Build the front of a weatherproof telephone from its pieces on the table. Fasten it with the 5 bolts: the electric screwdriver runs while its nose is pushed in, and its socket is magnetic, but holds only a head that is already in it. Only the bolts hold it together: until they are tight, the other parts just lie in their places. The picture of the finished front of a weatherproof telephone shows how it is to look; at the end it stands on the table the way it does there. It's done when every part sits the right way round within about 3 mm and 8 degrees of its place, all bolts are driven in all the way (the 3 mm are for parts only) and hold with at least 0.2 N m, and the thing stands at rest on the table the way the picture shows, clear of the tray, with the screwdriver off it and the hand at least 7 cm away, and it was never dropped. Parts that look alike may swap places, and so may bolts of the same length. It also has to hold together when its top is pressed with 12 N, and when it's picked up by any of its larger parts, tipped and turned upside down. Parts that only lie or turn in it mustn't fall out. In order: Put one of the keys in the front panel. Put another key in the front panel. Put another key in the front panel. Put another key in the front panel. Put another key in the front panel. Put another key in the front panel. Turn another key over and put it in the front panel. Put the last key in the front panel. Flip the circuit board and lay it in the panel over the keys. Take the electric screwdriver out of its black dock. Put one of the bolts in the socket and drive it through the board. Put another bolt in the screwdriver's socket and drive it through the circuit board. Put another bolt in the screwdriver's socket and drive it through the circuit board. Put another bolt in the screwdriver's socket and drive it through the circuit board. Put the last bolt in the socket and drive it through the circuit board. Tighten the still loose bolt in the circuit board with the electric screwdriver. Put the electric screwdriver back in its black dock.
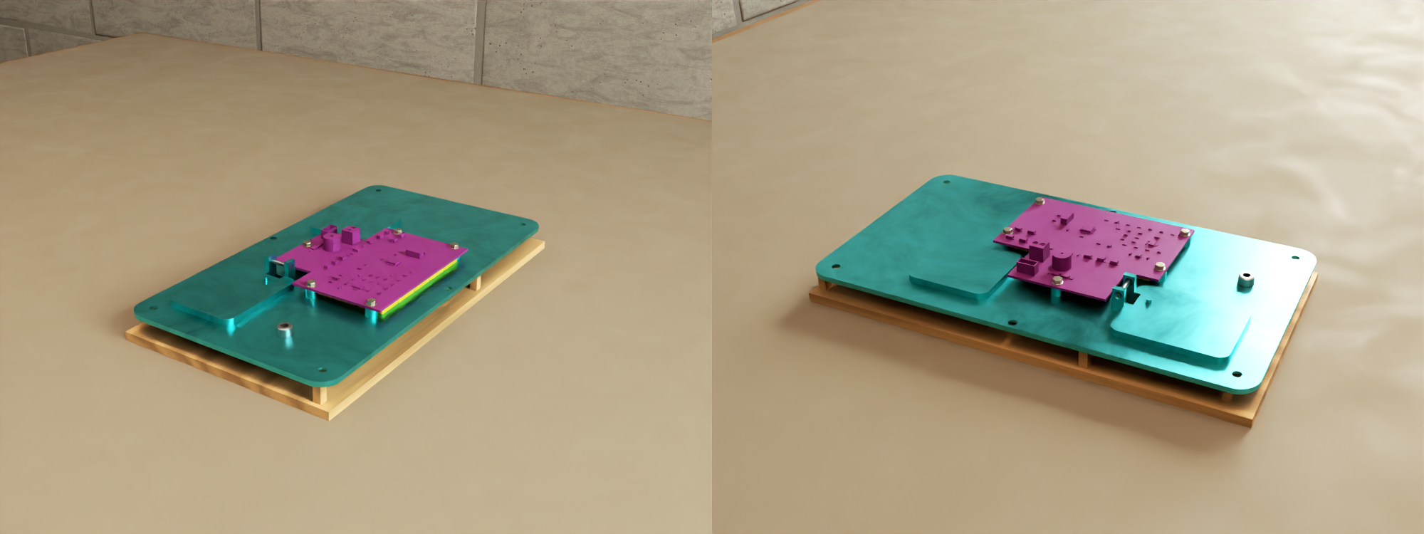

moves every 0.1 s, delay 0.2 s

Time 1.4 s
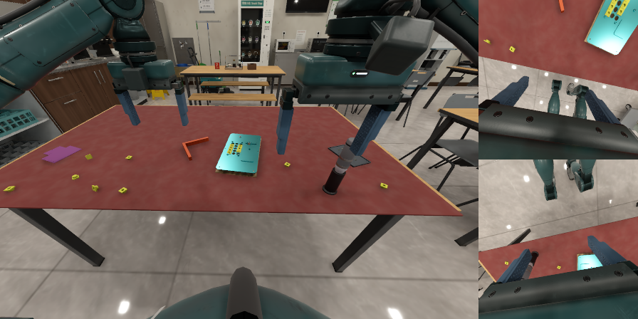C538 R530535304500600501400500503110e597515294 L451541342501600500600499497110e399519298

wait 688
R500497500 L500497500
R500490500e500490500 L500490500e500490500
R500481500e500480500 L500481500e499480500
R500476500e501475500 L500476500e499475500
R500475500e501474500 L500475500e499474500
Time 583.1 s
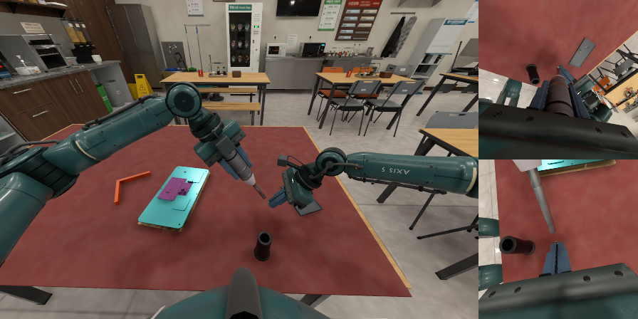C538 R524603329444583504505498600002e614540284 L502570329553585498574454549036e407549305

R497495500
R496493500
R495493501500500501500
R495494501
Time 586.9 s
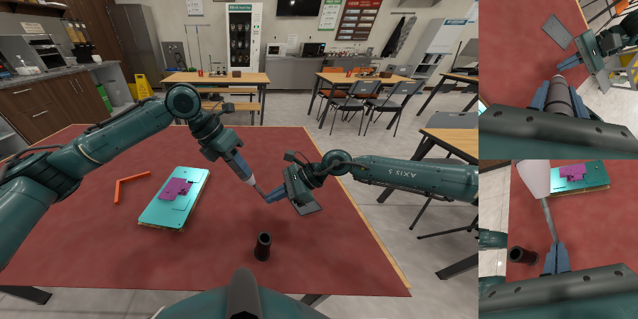C538 R520598329430572505505498600001e617544281 L502570330554584498557462427036e407551305

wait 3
R500501500500500500515
hold
hold
R500500499
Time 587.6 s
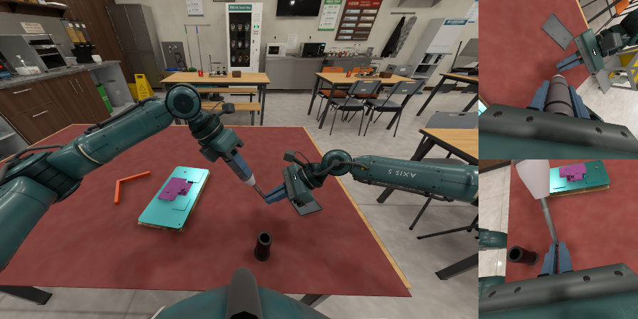C538 R520598329430572505505498600015e617544281 L502570329554584498557462427036e407551305

hold
hold
R500500500
hold
hold
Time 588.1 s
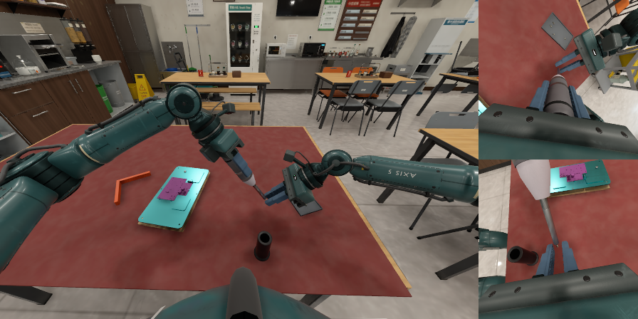C538 R520598329430572505505498600016e617544281 L502570329554584498557462427036e408551305

hold
hold
hold
hold
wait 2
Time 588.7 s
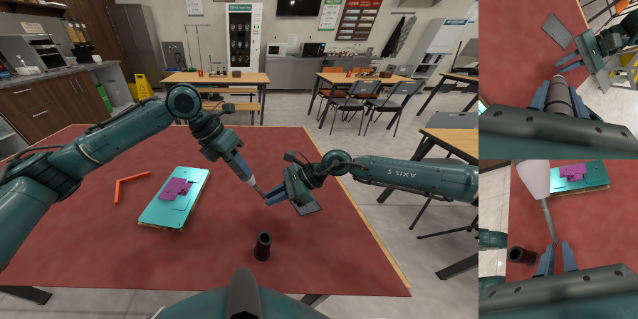C538 R520598329430572505505498600016e617544281 L502570329554584498557462427036e408551305

hold
hold
hold
hold
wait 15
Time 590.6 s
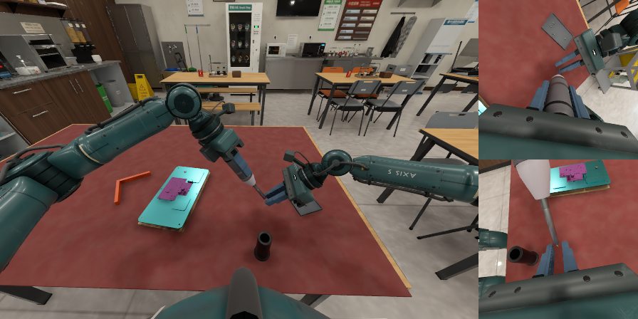C538 R520598329430572505505498600016e617544281 L502570329554584498557462427036e408551305

hold
hold
hold
hold
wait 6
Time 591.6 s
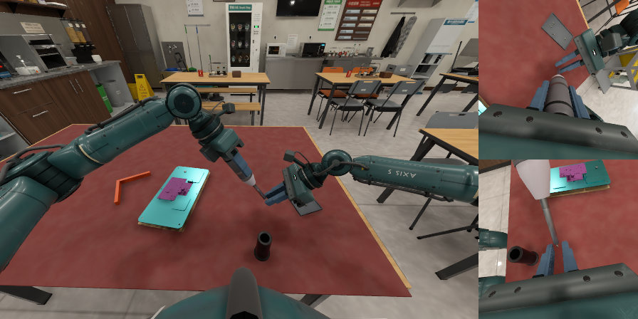C538 R520598329430572505505498600016e617544281 L502570329554584498557462427036e408551305

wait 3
R501501500 L499498500
R501502499500500500493 L499497500
R502504499 L499497500
R504506500500499500500 L498497500
R508508501501497499500 L495496502500499501500
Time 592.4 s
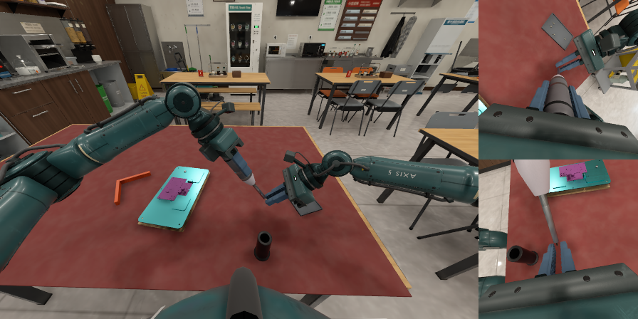C538 R520599329430572505505498600009e617544281 L501570330554584498557462427036e407551305

R510509501502494497500 L492495504499497501500
R513509503503490495500 L486496507498493502500
R516508505505487493500 L480498512497489503500
R520507508507484491500 L472500518496484504500
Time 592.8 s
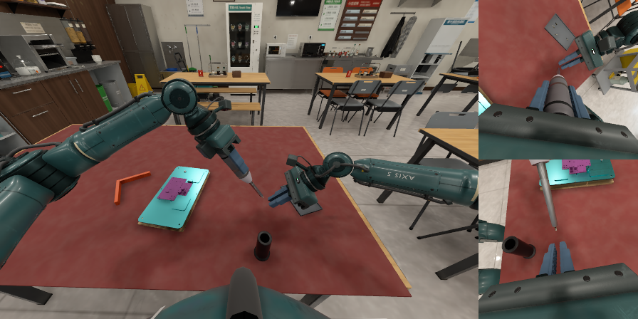C538 R525603330433575501495495600009e617546281 L498568331552586499561462431036e405550304

R522506510508481490500e493493509 L466502522494480506500
R523505510507480489500 L461504525493477507500
R524504510507480488500 L458506527493475507500
R524503510508479488500 L458506527493474507500
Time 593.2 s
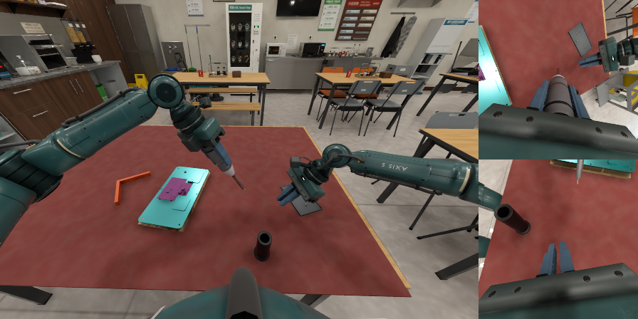C538 R533606333444583493471488595009e615545283 L485570339545589505579463451036e401548302

R524502510508479489500 L459504527493475507500
R525503510508480489500 L457504527493475508500
R524504511508480489500 L457505526493475508500
R523505511508479489500 L457505526494474508500
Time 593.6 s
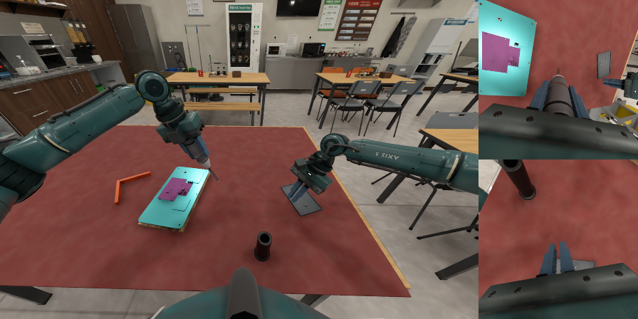C538 R544607338463592489440486579009e612542287 L467573352531595510595470489036e397546299

R523506511508479488500 L458504525494474508500
R521509511508480488500 L458504525493475507500e505490504
R520512511508481489500 L459504524493475507500
R518514508507483491500 L462505522494477507500
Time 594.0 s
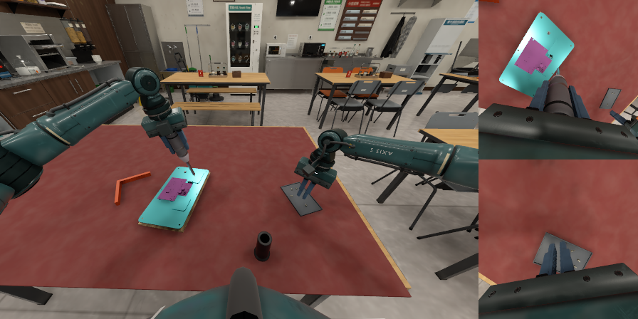C538 R555610343486599492414491550009e609540290 L445575365514599508592484535036e398541300

R515516506505485492500e497499502 L467506520495480506500
R511515505504489494500 L474506516496485505500e512495507
R506512504503493496500 L482506511498489504500
R504509501502496498500 L490506506499494503500
